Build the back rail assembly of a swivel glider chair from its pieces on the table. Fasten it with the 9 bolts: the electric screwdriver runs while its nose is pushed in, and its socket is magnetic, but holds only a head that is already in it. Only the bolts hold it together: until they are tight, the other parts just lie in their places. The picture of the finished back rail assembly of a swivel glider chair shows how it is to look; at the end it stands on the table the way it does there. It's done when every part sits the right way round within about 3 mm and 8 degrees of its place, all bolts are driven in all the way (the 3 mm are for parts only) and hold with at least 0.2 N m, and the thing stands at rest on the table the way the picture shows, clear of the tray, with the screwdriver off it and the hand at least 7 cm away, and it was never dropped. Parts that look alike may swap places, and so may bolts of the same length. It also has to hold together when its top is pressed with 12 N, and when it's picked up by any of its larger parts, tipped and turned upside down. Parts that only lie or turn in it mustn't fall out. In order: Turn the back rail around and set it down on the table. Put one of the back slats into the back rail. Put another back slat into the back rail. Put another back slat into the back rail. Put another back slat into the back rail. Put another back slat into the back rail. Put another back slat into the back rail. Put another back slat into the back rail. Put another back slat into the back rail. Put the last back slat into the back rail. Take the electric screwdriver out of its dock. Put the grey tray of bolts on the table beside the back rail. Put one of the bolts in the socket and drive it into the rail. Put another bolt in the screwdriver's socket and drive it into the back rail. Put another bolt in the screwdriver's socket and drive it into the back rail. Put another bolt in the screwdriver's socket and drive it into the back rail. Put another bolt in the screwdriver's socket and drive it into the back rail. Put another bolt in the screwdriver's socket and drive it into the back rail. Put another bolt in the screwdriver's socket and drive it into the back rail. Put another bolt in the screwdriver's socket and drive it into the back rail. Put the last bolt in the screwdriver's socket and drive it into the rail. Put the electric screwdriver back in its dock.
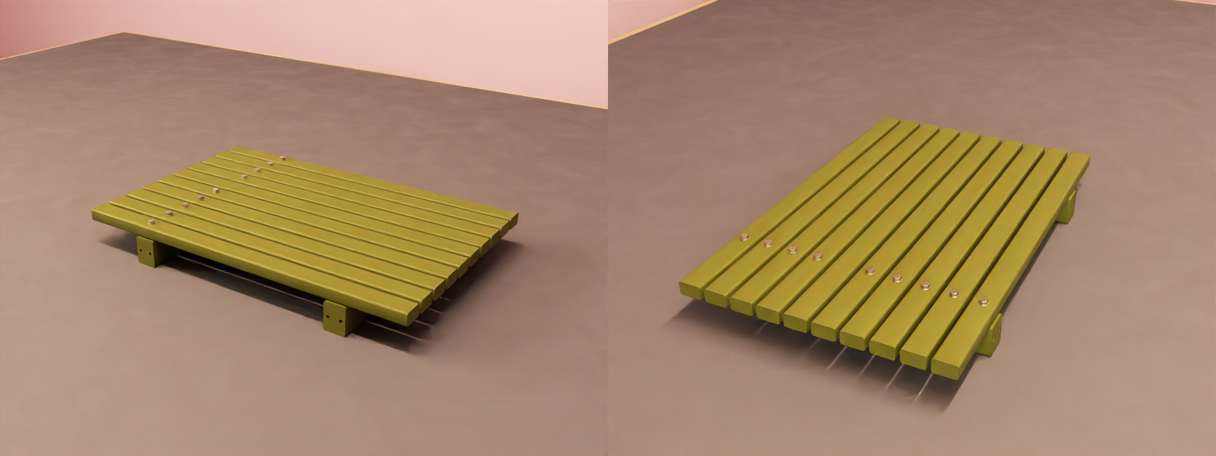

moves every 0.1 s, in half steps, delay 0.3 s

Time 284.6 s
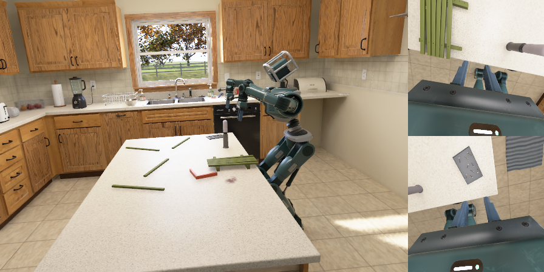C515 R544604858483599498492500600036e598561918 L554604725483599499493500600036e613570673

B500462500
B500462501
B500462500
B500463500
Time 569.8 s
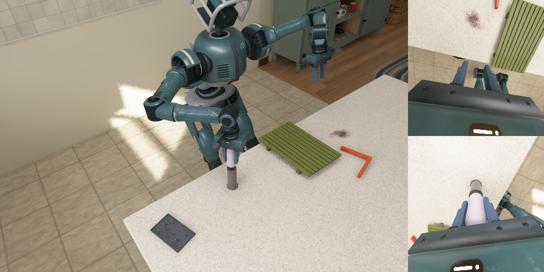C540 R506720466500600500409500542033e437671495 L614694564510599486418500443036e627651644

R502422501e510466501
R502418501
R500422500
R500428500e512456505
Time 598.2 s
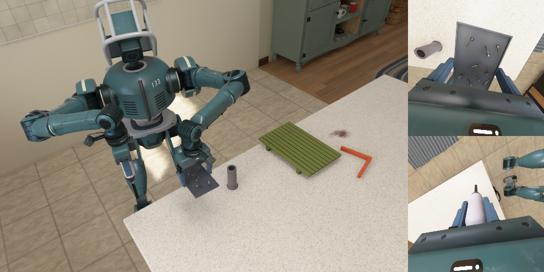C540 R420684426500600500466500594033e350648446 L476708437500600500414500450096e517651501

L540444536500512500500e524480540
L526460525500510500500
L514476514
L506486505
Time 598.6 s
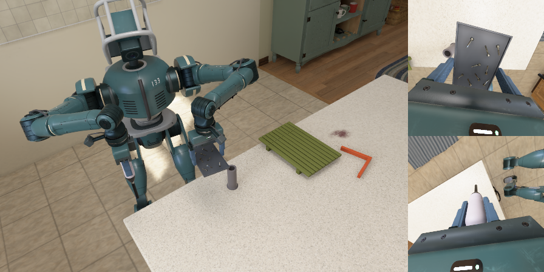C540 R420684426500600500466500594033e350647446 L487694447500600500408500462096e525647512

hold
hold
hold
hold
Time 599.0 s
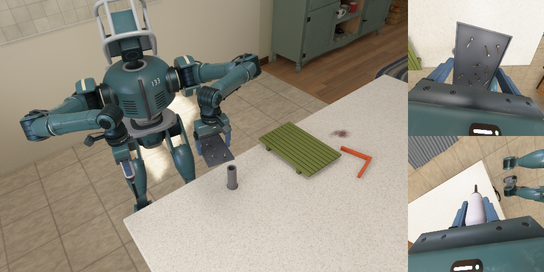C540 R420684426500600500466500594033e350647446 L491689451499600500406500466096e528645516

B500500501
B500500509
B500500525
B500500542
B500500554
B500500558
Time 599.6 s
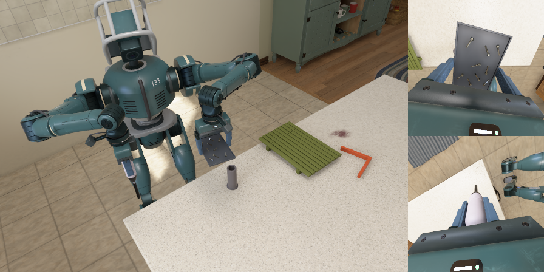C540 R422684426500600500464500593033e351647445 L493689452500600500407500464096e528645517

B500500556
B500500544
B500500527
hold
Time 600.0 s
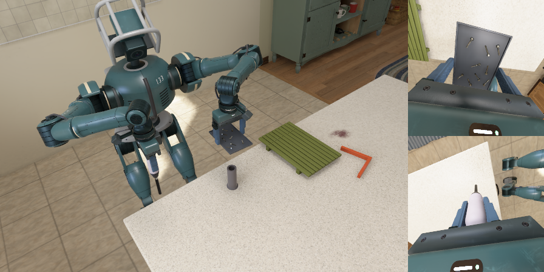C540 R443684430500600500449500586033e368647437 L508689467499600500414499449096e532645535

B500501500
B500503499
B500506500
B500509500
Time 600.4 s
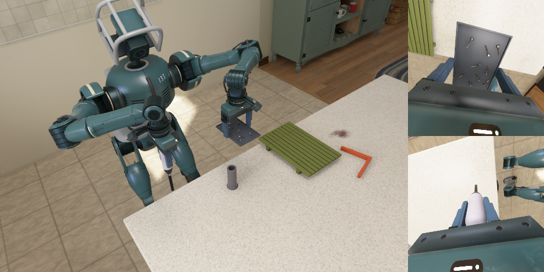C540 R451684433500600500443500582033e378647434 L513689474499600500418499443096e532645547

B500511500
B500513500
B500515500
B500517500
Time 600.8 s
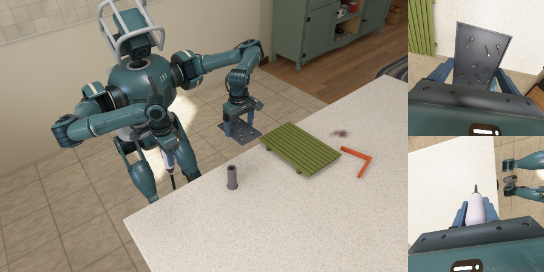C540 R453684434500600500443500582033e380647435 L516689476500600500418500443096e534645548

B500519500
B500521500
B500523500
B500525500
